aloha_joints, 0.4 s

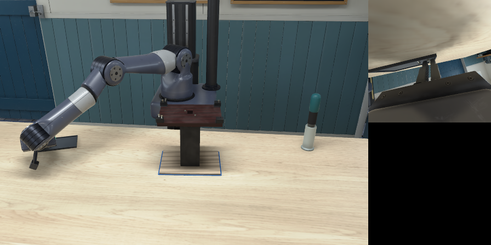R joints 35 90 21 -48 99 -58, 445 -467 21, -73 -40 -55, 48 -88 0, 8. Torso joints 466. Base. Camera 1507 201 649, -90 -10 -43, -11 99 -1
[0.604, 1.566, 0.366, -0.837, 1.729, -1.011, 0.07, 0.466, 0.000, 0.000, 0.000]

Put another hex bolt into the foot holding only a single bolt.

[0.603, 1.574, 0.358, -0.837, 1.730, -1.010, 0.08, 0.466, 0.000, 0.000, 0.000]
